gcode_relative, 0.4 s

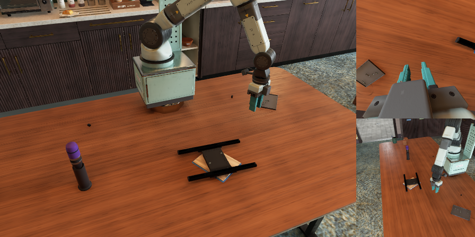R 331 315 873, 1 0 -100, 40 -92 0, 31. Camera 1099 -329 1505, -76 28 -59, 35 94 -1

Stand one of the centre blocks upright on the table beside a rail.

G91 G1 X-36.2 Y14.7 Z-2.4 A-0.2 B0.0 C16.2 S31.5
